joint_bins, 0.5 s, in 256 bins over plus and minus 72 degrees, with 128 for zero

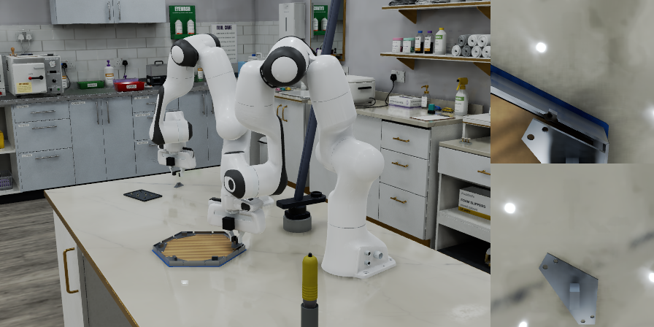R joints -40 17 -29 152 31 16 -125, 160 -755 58, 0 0 -100, -45 89 0, 30. L joints 5 19 34 157 -54 13 -58, 282 78 40, 0 0 -100, -50 86 0, 7. Camera 1062 1658 707, -45 -86 -23, -89 46 -2

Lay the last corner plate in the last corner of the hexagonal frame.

128 128 128 128 128 128 128 94 132 131 123 127 122 127 133 1
